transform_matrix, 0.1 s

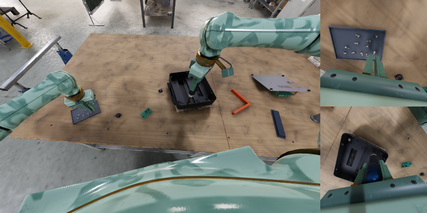R 439 -225 186, 0 1 -100, -62 79 0, 34. L 504 296 34, 0 0 -100, 18 -98 0, 7. Base. Head -11 59. Camera 154 -13 542, 50 -10 -86, -19 -98 0
right matrix: -0.788 -0.616 0.004 0.439 -0.616 0.788 0.006 -0.225 -0.007 0.003 -1.000 0.186; gripper: 0.034
left matrix: 0.984 0.179 0.003 0.504 0.179 -0.984 0.002 0.296 0.003 -0.002 -1.000 0.034; gripper: 0.007
base: 0.000 0.000 0.000
head: -0.191 1.037

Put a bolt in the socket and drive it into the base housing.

right matrix: -0.788 -0.616 0.003 0.438 -0.616 0.788 0.007 -0.225 -0.006 0.004 -1.000 0.182; gripper: 0.000
left matrix: 0.984 0.179 0.003 0.504 0.179 -0.984 0.003 0.296 0.003 -0.002 -1.000 0.034; gripper: 0.009
head: -0.192 1.034
